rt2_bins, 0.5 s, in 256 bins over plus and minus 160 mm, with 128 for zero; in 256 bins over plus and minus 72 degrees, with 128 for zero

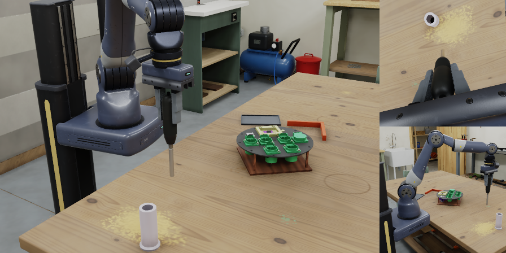R 430 -369 286, 0 1 -100, -97 25 0, 31. Base. Camera 859 -1240 652, -37 85 -38, 92 39 -2

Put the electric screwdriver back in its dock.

0 117 56 102 129 128 127 255 128 128 128
